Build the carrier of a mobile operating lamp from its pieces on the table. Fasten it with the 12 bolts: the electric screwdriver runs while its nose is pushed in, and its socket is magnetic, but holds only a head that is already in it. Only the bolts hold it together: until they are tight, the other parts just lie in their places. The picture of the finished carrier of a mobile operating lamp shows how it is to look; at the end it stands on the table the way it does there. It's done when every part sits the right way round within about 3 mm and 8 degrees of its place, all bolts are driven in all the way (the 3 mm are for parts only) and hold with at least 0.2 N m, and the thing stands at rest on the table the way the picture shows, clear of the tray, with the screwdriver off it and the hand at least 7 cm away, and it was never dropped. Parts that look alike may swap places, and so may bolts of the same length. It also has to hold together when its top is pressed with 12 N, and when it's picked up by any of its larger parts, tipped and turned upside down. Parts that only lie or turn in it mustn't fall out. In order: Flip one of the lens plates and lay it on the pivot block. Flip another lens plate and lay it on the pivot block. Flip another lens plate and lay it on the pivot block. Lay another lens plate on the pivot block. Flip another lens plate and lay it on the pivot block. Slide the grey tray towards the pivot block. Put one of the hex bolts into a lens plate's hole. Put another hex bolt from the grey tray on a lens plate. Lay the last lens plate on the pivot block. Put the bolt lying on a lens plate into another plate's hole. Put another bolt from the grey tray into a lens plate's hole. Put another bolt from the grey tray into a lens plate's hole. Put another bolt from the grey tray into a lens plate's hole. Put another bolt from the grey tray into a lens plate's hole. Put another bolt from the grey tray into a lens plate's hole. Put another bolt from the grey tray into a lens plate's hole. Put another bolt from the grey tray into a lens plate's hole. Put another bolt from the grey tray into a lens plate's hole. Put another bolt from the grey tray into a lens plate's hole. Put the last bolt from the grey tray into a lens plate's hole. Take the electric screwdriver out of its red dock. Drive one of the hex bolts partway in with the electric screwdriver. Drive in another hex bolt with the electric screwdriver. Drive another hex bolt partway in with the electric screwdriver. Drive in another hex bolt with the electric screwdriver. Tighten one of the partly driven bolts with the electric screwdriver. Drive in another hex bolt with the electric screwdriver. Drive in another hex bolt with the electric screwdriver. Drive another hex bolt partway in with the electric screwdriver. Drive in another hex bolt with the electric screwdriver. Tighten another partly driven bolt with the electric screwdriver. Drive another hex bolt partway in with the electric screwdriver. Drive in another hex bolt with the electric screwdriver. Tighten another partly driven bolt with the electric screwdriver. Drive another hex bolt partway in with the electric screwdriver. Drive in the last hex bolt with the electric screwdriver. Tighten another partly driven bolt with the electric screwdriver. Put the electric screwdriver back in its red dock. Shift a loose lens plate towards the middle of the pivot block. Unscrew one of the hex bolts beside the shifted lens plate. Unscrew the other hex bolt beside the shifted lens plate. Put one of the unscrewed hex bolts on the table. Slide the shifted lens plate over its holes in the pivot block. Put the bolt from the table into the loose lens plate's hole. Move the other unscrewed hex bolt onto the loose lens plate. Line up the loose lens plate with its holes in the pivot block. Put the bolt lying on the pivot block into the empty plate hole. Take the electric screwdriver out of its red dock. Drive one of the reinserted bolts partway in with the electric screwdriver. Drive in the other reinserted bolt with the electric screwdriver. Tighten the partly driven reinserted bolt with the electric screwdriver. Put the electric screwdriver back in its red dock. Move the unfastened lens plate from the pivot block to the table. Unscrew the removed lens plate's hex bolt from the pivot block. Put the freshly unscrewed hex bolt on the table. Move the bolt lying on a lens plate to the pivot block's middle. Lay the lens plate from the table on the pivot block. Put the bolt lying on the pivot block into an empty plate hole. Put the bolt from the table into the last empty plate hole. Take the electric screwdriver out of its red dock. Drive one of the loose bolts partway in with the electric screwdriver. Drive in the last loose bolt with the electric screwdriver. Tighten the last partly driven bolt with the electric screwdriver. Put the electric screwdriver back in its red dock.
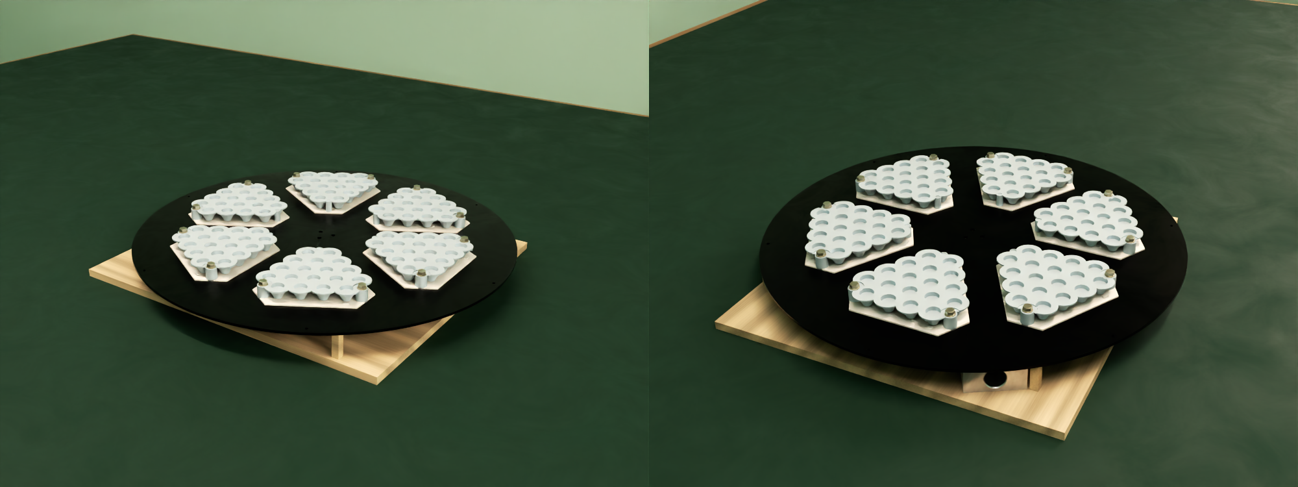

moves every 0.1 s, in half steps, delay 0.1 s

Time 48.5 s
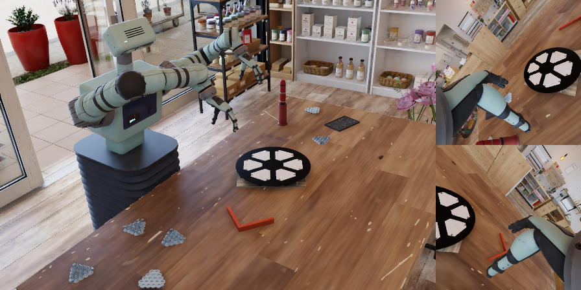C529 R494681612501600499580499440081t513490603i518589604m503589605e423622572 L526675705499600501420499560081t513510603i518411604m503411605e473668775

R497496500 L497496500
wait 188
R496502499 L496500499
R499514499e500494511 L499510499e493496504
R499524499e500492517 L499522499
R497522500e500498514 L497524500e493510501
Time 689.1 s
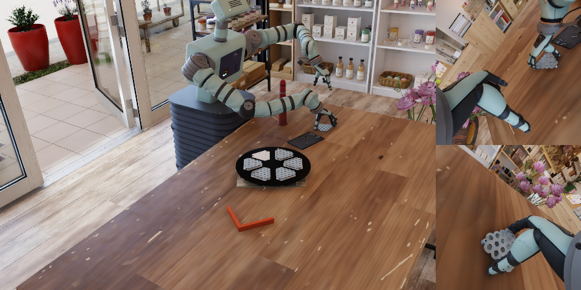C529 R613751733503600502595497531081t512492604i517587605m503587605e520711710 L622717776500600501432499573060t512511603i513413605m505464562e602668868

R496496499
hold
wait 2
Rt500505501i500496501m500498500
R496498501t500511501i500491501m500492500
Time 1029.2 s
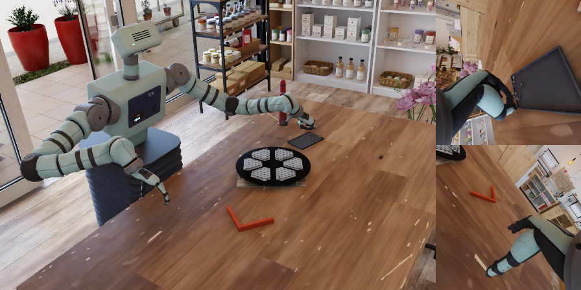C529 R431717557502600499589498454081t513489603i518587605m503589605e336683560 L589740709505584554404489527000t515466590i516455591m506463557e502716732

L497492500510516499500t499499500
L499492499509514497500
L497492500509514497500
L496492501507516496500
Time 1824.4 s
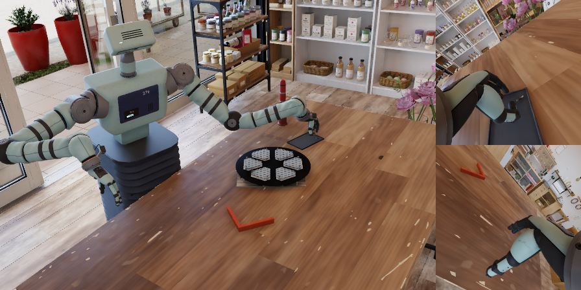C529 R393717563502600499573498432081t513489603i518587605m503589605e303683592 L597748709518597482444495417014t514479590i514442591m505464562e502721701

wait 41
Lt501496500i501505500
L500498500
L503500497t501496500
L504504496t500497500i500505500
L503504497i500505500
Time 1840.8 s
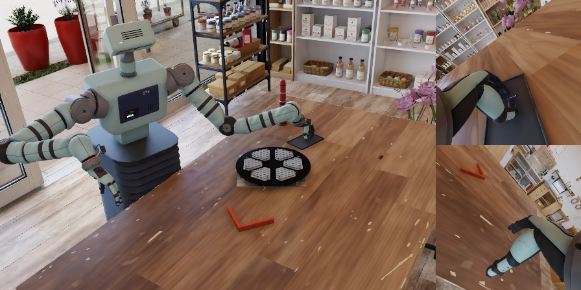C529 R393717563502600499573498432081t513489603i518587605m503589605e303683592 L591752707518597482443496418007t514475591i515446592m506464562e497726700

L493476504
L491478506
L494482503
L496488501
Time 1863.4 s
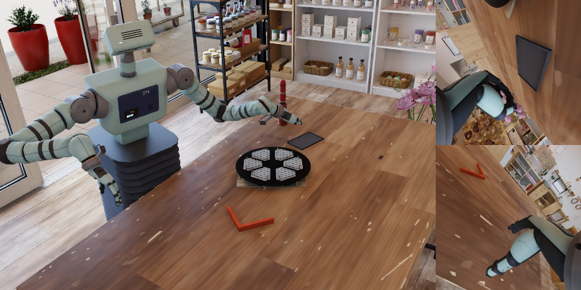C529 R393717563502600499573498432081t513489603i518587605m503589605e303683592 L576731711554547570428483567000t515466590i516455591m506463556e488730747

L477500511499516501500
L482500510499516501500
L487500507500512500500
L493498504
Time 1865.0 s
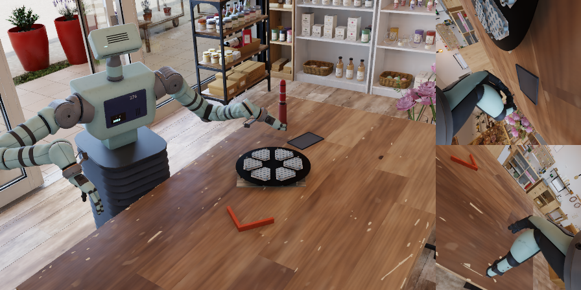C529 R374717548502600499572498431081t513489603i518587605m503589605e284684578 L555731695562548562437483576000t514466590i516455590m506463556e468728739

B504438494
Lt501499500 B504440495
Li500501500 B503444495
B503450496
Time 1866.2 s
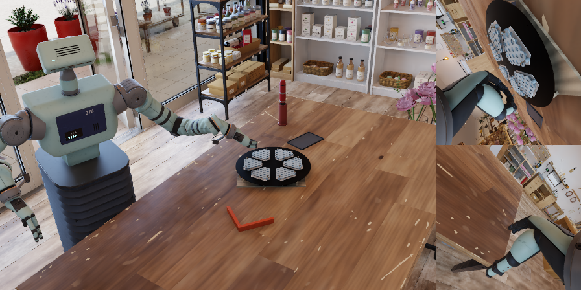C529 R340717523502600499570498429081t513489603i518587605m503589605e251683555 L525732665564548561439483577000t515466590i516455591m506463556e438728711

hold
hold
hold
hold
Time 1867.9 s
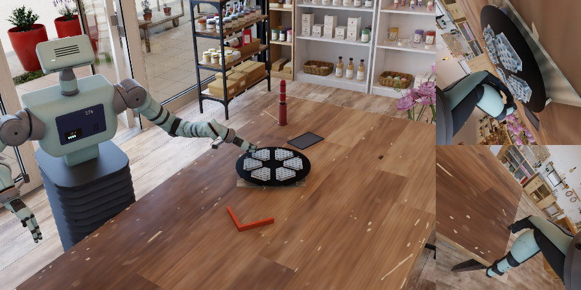C529 R339717522502600499570498429081t513489603i518587605m503589605e251683555 L523738665564547561439484577000t515466590i516455591m506463556e435730712

L497510503
hold
hold
L500498500
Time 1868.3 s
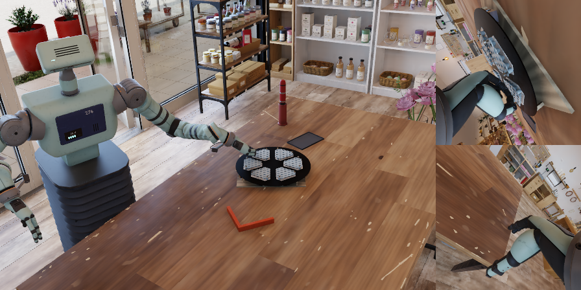C529 R339717522502600499570498429081t513489603i518587605m503589605e251683555 L523741665564548560439484577000t515466590i516455591m506463556e434730712

hold
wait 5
Lt500498499
hold
hold
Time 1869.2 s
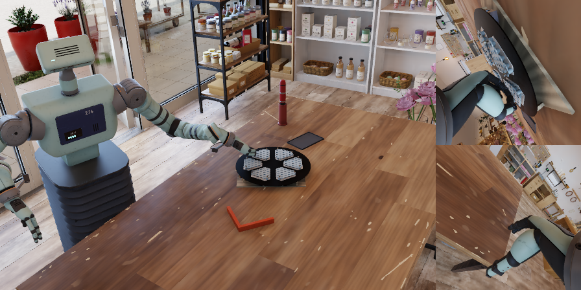C529 R339717522502600499570498429081t513489603i518587605m503589605e251683555 L523741665564548560439484578000t515466590i516455591m506463556e434730712

hold
hold
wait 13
L499498501503502500500
L497498503504502501500
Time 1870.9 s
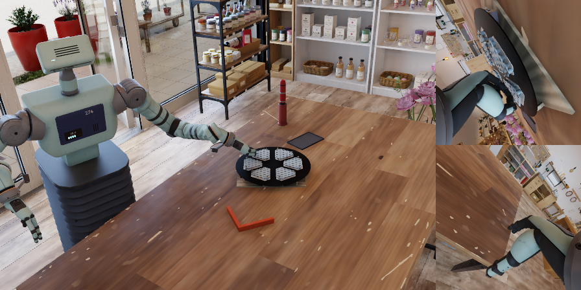C529 R339717522502600499570498429081t513489603i518587605m503589605e251683555 L523741665564547560439483578000t515466590i516455591m506463556e434730713

L497500503507504504500
L499502501511508506500
L499502501511508506500
L499498501508506506500
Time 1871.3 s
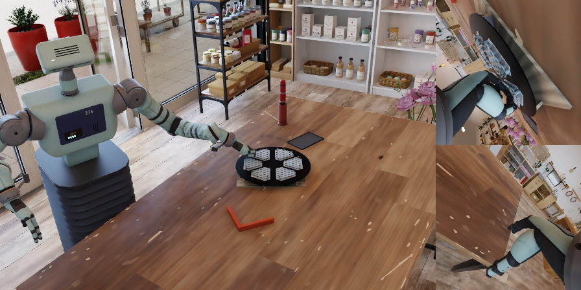C529 R339717522502600499570498429081t513489603i518587605m503589605e251683555 L523742665565545561444475579000t515466590i516455591m506463556e436728714

L499498501506502503500
hold
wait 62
L501498501
hold
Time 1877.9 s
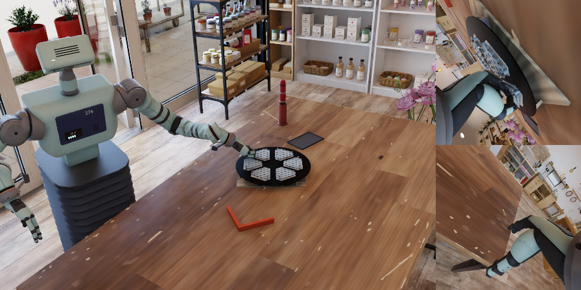C529 R339717522502600499570498429081t513489603i518587605m503589605e251683555 L523742665565544561445472579000t515466590i516455591m506463556e437728714

L500498500
L501498499
hold
hold
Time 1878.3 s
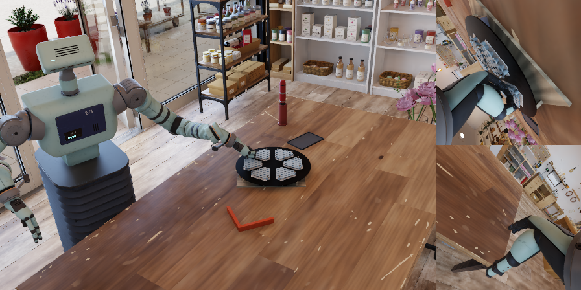C529 R339717522502600499570498429081t513489603i518587605m503589605e251683555 L524742665565544561445472579000t515466590i516455591m506463556e437728713

L500496503
hold
hold
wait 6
Li500501500
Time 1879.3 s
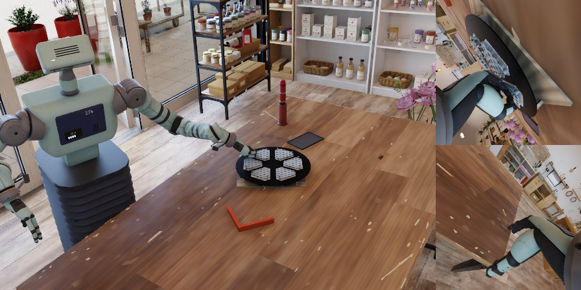C529 R339717522502600499570498429081t513489603i518587605m503589605e251683555 L524742665565544561445472579000t515466590i516455591m506463556e437728713

hold
hold
hold
hold
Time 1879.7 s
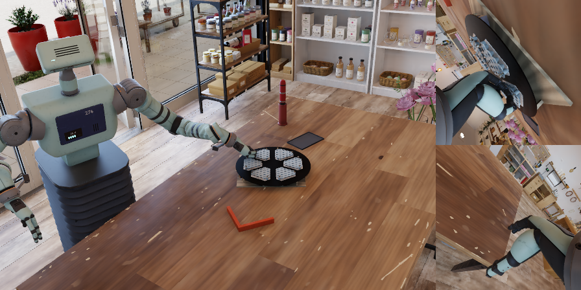C529 R339717522502600499570498429081t513489603i518587605m503589605e251683555 L524742665565544561445472579000t515466590i516455591m506463556e437728713

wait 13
Li500502499
hold
hold
hold
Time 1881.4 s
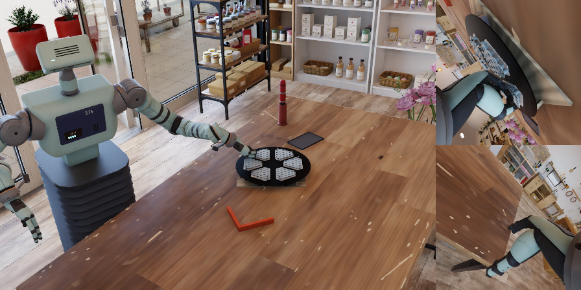C529 R339717522502600499570498429081t513489603i518587605m503589605e251683555 L524742665565544561445472579000t515466590i516455591m506463556e437728713

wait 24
L499498501
hold
L497500500
L497500500
L497500500
hold
hold
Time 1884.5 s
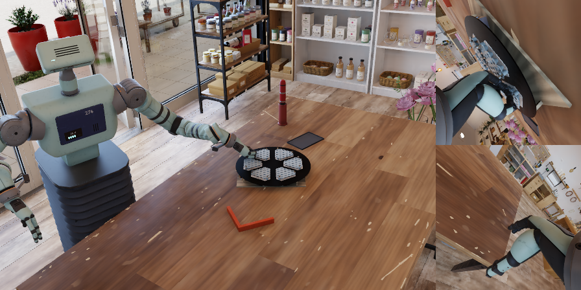C529 R339717522502600499570498429081t513489603i518587605m503589605e251683555 L523743664565544561445472579000t515466590i516455591m506463556e437728713

hold
hold
hold
hold
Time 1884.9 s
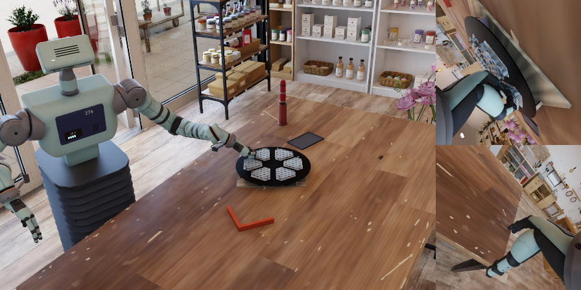C529 R339717522502600499570498429081t513489603i518587605m503589605e251683555 L523743664565544561445472579000t515466590i516455591m506463556e437728713

hold
hold
hold
hold
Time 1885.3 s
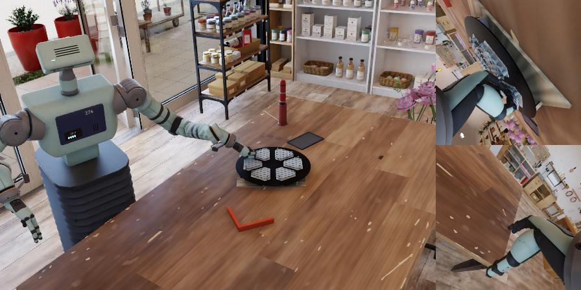C529 R339717522502600499570498429081t513489603i518587605m503589605e251683555 L523743664565544561445472579000t515466590i516455591m506463556e437728713

hold
hold
hold
hold
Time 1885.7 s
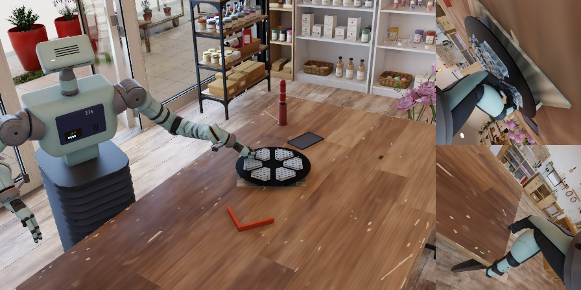C529 R339717522502600499570498429081t513489603i518587605m503589605e251683555 L523743664565544561445472579000t515466590i516455591m506463556e437728713

hold
hold
hold
hold
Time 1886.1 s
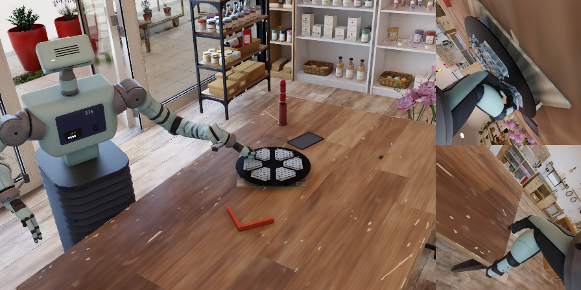C529 R339717522502600499570498429081t513489603i518587605m503589605e251683555 L523743664565544561445472579000t515466590i516455591m506463556e437728713

hold
hold
hold
hold
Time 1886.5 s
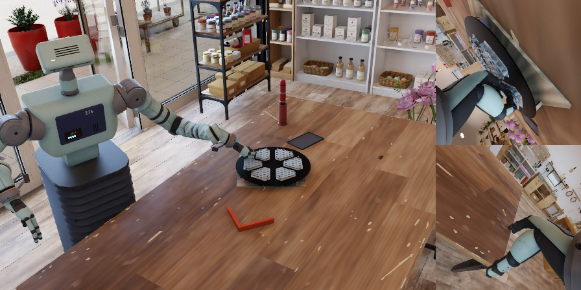C529 R339717522502600499570498429081t513489603i518587605m503589605e251683555 L523743664565544561445472579000t515466590i516455591m506463556e437728713

hold
hold
hold
hold
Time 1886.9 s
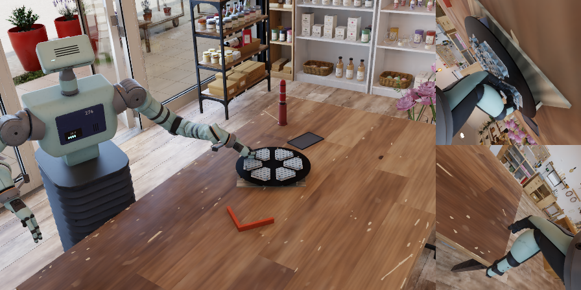C529 R339717522502600499570498429081t513489603i518587605m503589605e251683555 L523743664565544561445472579000t515466590i516455591m506463556e437728713

hold
hold
hold
hold
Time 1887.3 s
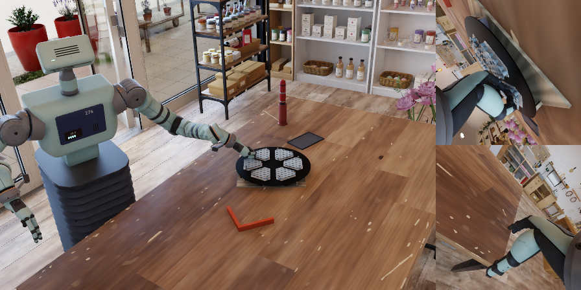C529 R339717522502600499570498429081t513489603i518587605m503589605e251683555 L523743664565544561445472579000t515466590i516455591m506463556e437728713

hold
hold
hold
hold
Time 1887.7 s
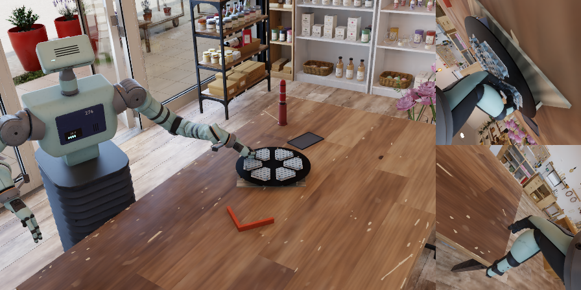C529 R339717522502600499570498429081t513489603i518587605m503589605e251683555 L523743664565544561445472579000t515466590i516455591m506463556e437728713

hold
hold
hold
hold
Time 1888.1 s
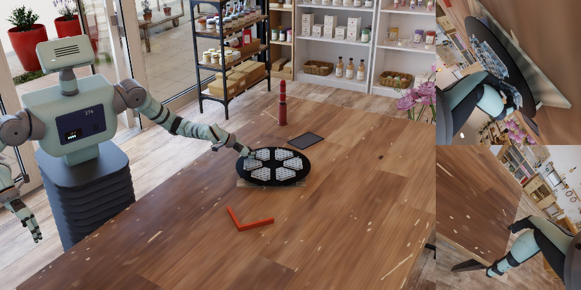C529 R339717522502600499570498429081t513489603i518587605m503589605e251683555 L523743664565544561445472579000t515466590i516455591m506463556e437728713

hold
hold
hold
hold
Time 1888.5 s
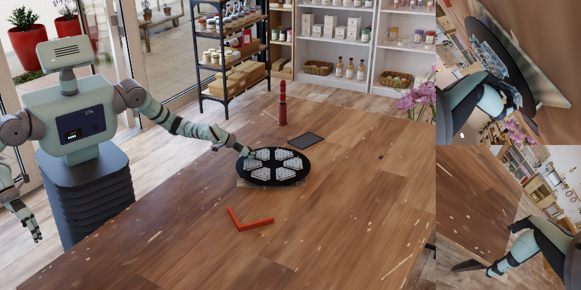C529 R339717522502600499570498429081t513489603i518587605m503589605e251683555 L523743664565544561445472579000t515466590i516455591m506463556e437728713

hold
hold
hold
hold
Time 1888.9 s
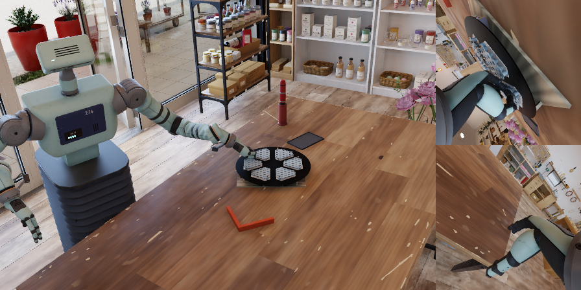C529 R339717522502600499570498429081t513489603i518587605m503589605e251683555 L523743664565544561445472579000t515466590i516455591m506463556e437728713

hold
hold
hold
hold
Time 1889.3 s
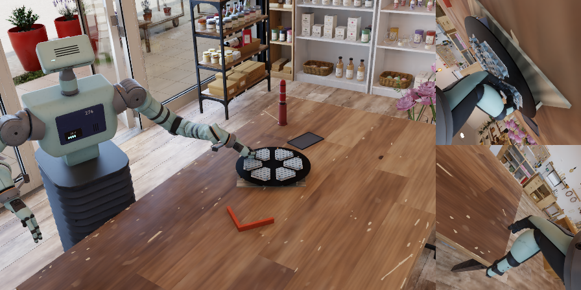C529 R339717522502600499570498429081t513489603i518587605m503589605e251683555 L523743664565544561445472579000t515466590i516455591m506463556e437728713

hold
hold
hold
hold
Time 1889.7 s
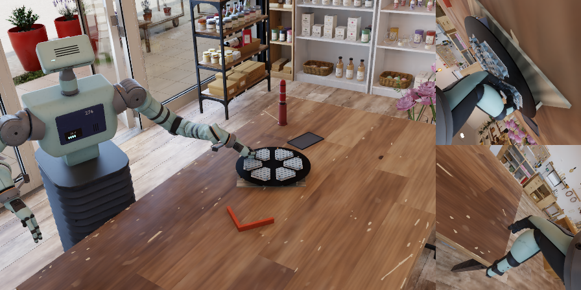C529 R339717522502600499570498429081t513489603i518587605m503589605e251683555 L523743664565544561445472579000t515466590i516455591m506463556e437728713

hold
hold
hold
hold
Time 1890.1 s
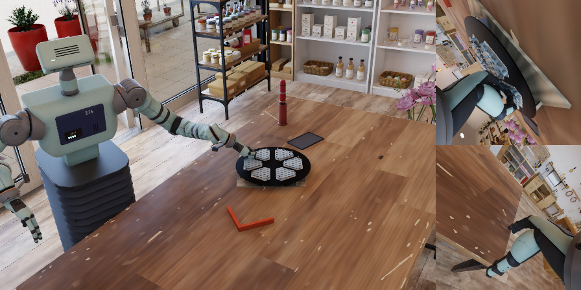C529 R339717522502600499570498429081t513489603i518587605m503589605e251683555 L523743664565544561445472579000t515466590i516455591m506463556e437728713

Li500501500
hold
hold
hold
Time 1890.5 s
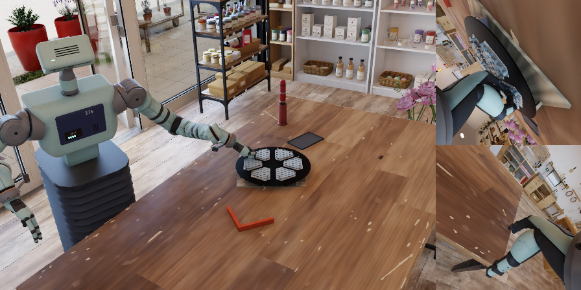C529 R339717522502600499570498429081t513489603i518587605m503589605e251683555 L523743664565544561445472579000t515466590i516455591m506463556e437728713

hold
hold
hold
hold
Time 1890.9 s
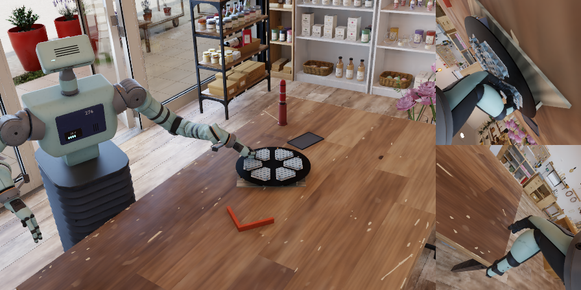C529 R339717522502600499570498429081t513489603i518587605m503589605e251683555 L523743664565544561445472579000t515466590i516455591m506463556e437728713

hold
hold
L500498500499500499500
L500498500499500496500
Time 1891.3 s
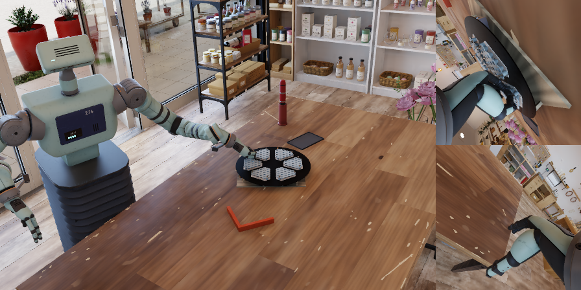C529 R339717522502600499570498429081t513489603i518587605m503589605e251683555 L523743664565544561445473579000t515466590i516455591m506463556e437728713

L499500501500500492500
L497500503500500486500
L497500503499500484500
L499498501499500487500
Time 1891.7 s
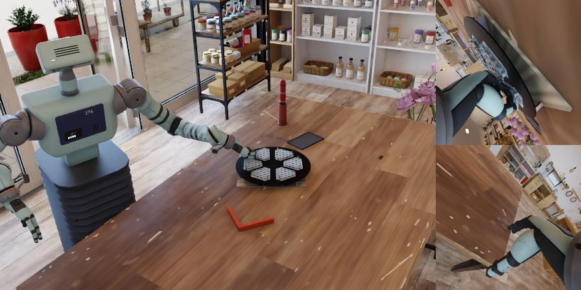C529 R339717522502600499570498429081t513489603i518587605m503589605e251683555 L523743664569539561443477579000t515466590i516455591m506463556e434729714

L499498501499500490500
hold
hold
hold
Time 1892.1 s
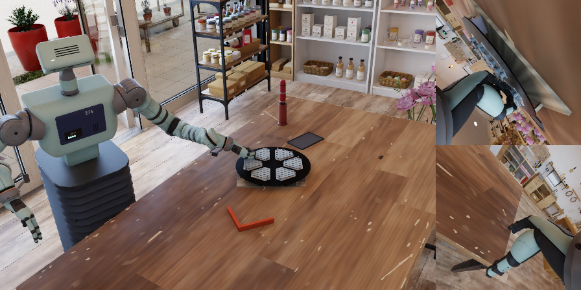C529 R339717522502600499570498429081t513489603i518587605m503589605e251683555 L523743664571536561442481579000t515466590i516455591m506463556e433729715

hold
hold
hold
hold
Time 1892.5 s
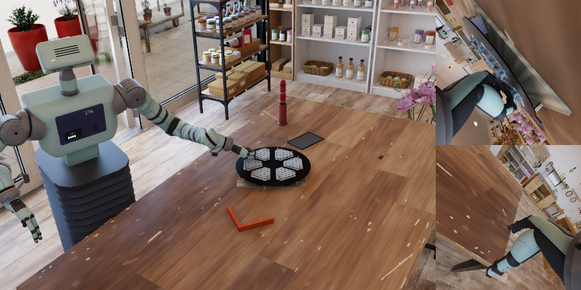C529 R339717522502600499570498429081t513489603i518587605m503589605e251683555 L523743664571536561442481579000t515466590i516455591m506463556e433729715

hold
hold
hold
hold
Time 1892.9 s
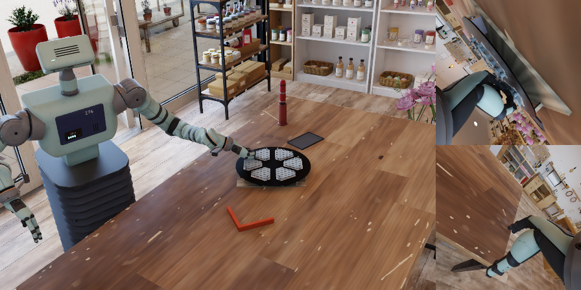C529 R339717522502600499570498429081t513489603i518587605m503589605e251683555 L523743664571536561442481579000t515466590i516455591m506463556e433729715

Li500502499
hold
hold
hold
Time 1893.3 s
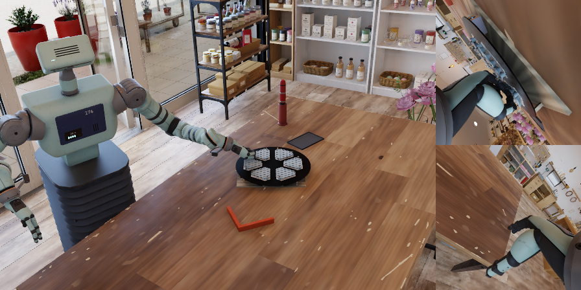C529 R339717522502600499570498429081t513489603i518587605m503589605e251683555 L523743664571536561442481579000t515466590i516455591m506463556e433729715

hold
hold
hold
hold
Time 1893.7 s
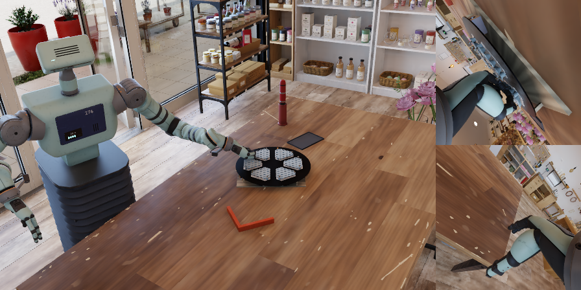C529 R339717522502600499570498429081t513489603i518587605m503589605e251683555 L523743664571536561442481579000t515466590i516456591m506463556e433729715

hold
hold
hold
hold
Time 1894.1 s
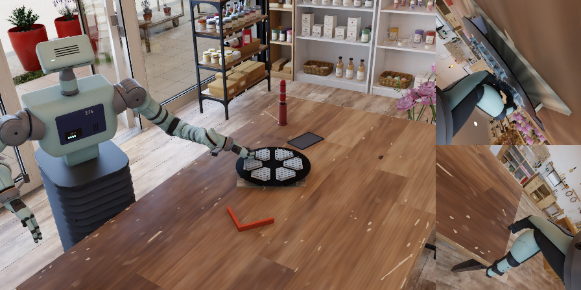C529 R339717522502600499570498429081t513489603i518587605m503589605e251683555 L523743664571536561442481579000t515466590i516456591m506463556e433729715

hold
hold
hold
hold
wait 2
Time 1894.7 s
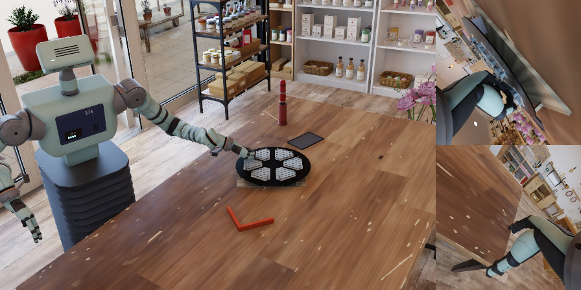C529 R339717522502600499570498429081t513489603i518587605m503589605e251683555 L523743664571536561442481579000t515466590i516456591m506463556e433729715

hold
hold
hold
hold
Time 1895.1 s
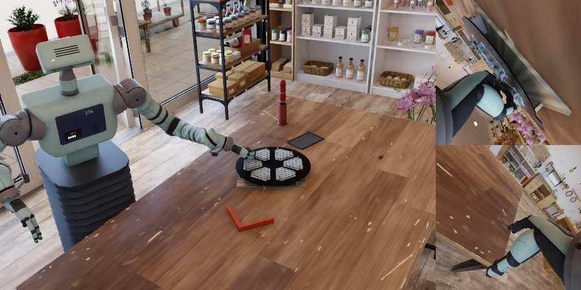C529 R339717522502600499570498429081t513489603i518587605m503589605e251683555 L523743664571536561442481579000t515466590i516456591m506463556e433729715

hold
hold
hold
hold
hold
